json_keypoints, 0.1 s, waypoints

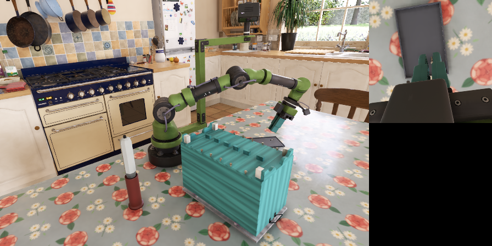R 205 450 64, -25 -39 -89, -85 52 2, 10. Camera 718 -415 500, -75 53 -39, 59 80 -5
{"arm": {"points": [235.2, 496.6, 170.3, 217.6, 442.6, 63.5, 192.0, 458.1, 64.1]}}

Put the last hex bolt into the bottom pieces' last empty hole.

{"arm": {"points": [234.4, 498.1, 160.5, 217.5, 443.1, 54.1, 192.0, 458.7, 54.3]}}
